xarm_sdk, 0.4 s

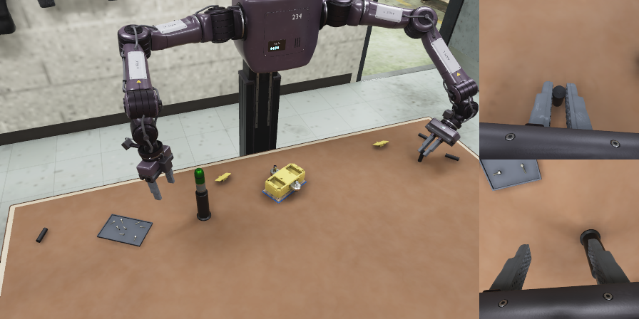R 471 -517 923, 9 11 -99, -77 64 0, 66. L 466 450 807, 12 -70 -71, -99 -17 1, 14. Base. Camera 1326 -548 1736, -72 23 -65, 31 95 -1
right.set_servo_cartesian([470.6, -516.9, 922.6, 179.7, 8.1, -130.0])
right.set_gripper_position(506)
left.set_servo_cartesian([465.7, 450.2, 806.7, 179.5, -45.0, -79.9])
left.set_gripper_position(108)
base.move(0.0, 0.0, 0.0)

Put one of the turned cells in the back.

right.set_servo_cartesian([470.5, -516.9, 922.6, 179.7, 8.1, -130.0])
left.set_servo_cartesian([466.2, 448.8, 807.1, 180.0, -44.1, -80.2])
left.set_gripper_position(84)
base.move(0.0, -0.1, 0.0)
